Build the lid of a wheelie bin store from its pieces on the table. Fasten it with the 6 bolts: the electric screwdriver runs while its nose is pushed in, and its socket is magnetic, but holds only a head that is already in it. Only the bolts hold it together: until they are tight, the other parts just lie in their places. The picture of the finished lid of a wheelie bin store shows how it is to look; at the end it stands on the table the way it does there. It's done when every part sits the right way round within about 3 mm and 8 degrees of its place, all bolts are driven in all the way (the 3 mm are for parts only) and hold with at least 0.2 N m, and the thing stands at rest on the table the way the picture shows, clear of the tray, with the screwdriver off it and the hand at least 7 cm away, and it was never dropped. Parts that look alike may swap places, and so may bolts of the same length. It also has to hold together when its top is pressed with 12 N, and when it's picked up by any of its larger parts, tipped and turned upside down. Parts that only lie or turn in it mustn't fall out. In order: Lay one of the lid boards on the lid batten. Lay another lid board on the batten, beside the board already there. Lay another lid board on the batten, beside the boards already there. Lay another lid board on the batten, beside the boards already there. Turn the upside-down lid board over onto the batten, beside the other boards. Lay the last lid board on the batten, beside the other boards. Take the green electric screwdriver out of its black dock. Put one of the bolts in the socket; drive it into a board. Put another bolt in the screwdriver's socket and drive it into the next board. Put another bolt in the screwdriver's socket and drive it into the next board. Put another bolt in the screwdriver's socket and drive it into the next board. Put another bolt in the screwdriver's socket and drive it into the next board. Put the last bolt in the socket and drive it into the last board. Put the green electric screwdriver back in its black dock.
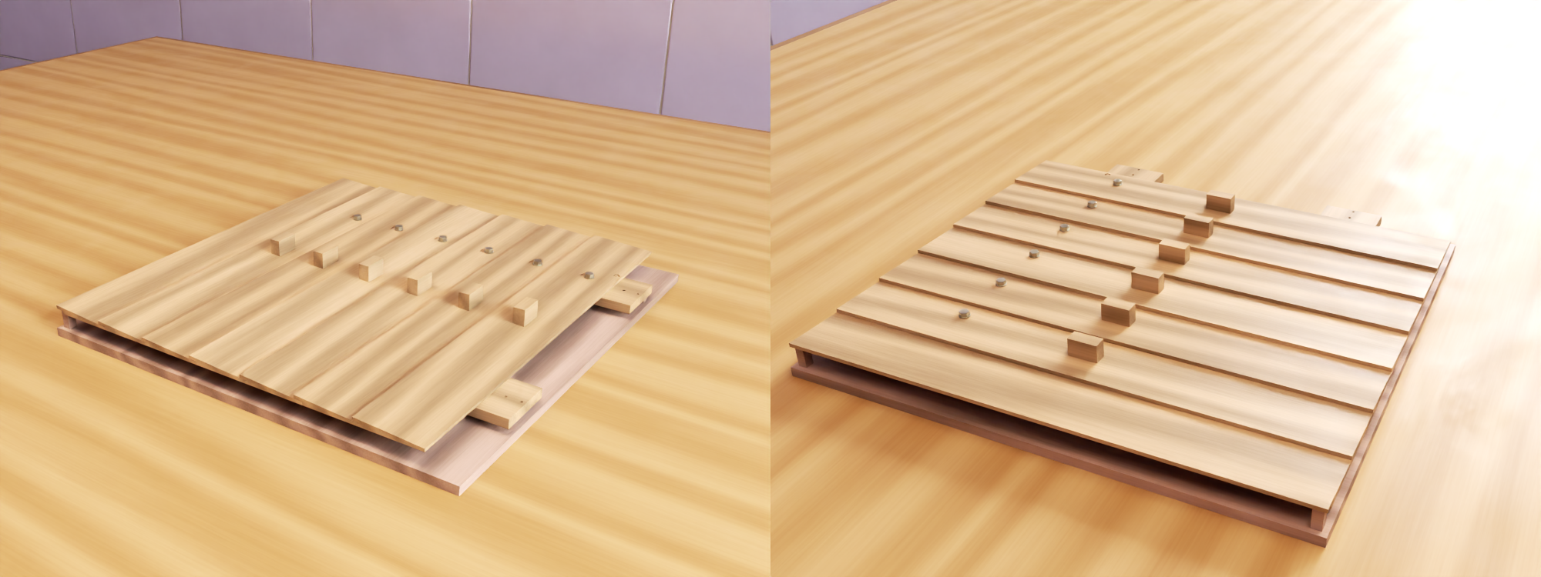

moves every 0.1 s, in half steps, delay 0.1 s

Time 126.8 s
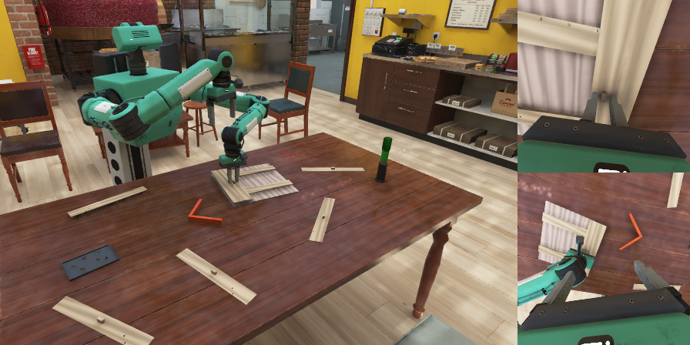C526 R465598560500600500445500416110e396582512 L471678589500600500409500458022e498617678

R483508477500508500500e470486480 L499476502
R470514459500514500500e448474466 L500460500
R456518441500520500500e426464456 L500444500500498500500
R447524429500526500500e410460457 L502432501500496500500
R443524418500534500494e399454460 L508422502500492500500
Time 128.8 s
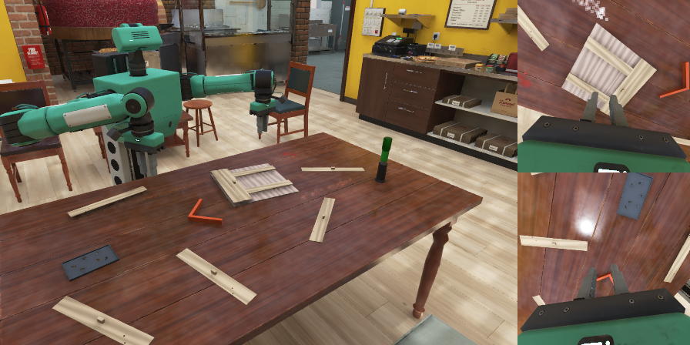C526 R414615477500600501414500551028e324581490 L504619595499600501435500424022e500585686

R439522414497560501500 L507488504
R441526415499558502500
R442528417500556500503
R446530418498554499500e480508503
R447534420498552499495
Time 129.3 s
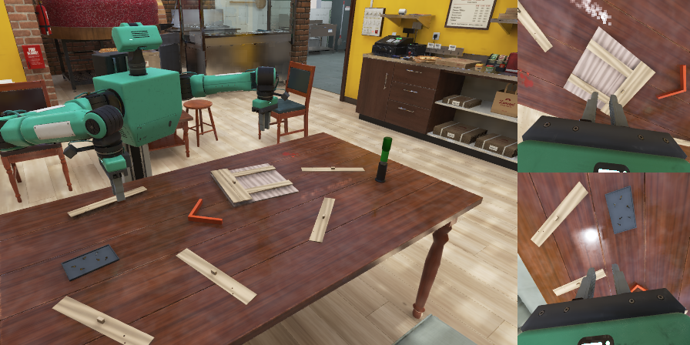C526 R399622454500600501451500587031e315585491 L505618595500600500435500424022e500585686

R450540424497550501500
R449548426499550502500
R451556429500548500500
R453564435498546499500
R457574439497544501500
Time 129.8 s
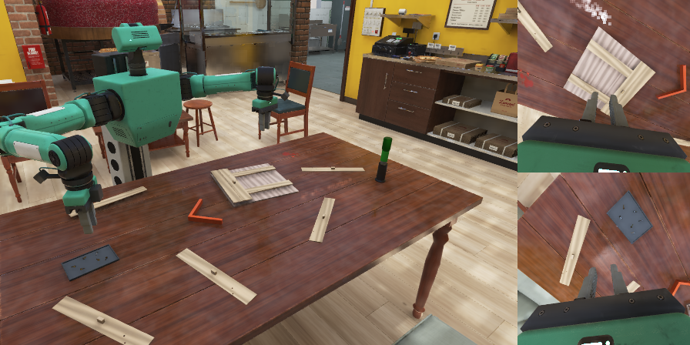C526 R387636434500600501494499600026e313589491 L505618595500600500435500424022e500585686

R467580447497540501500
R473582457498536499500
R476580467498530499500e516516495
R481576476498524499500
R486566484498516499500
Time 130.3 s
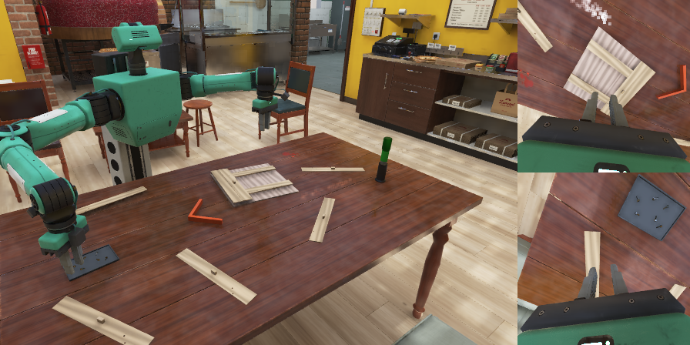C526 R380658422500600500524500597026e315594490 L505618595500600500435500424022e500584686

R490556488500512500500
R495540493500508500500
R497526496
R497512501498502499500
hold
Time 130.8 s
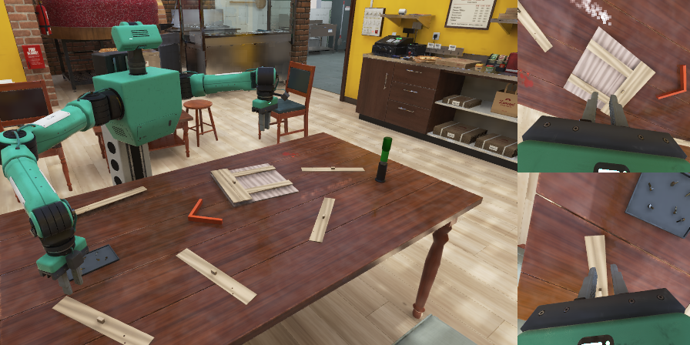C526 R379668420500600500531500595026e318597489 L505618595500600500435500424022e500584686

hold
hold
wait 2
B504501499
B512505496
R502498501 B524509492
